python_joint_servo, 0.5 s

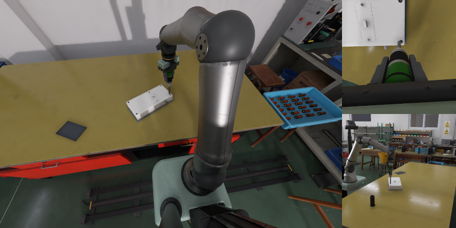R joints 1 22 10 93 -4 66 -22, 552 61 197, 0 0 -100, 53 -85 0, 37. Torso joints 405. Base. Camera 2 138 644, 55 -9 -83, -16 -99 0
arm.servo_j([0.018, 0.375, 0.179, 1.629, -0.074, 1.144, -0.385])
arm.gripper.move(0.037)
torso.move(0.405)
base.move(0.000, 0.000, 0.000)

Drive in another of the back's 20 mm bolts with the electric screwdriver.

arm.servo_j([-0.120, 0.404, 0.255, 1.547, -0.104, 1.205, -0.359])
arm.gripper.move(0.001)
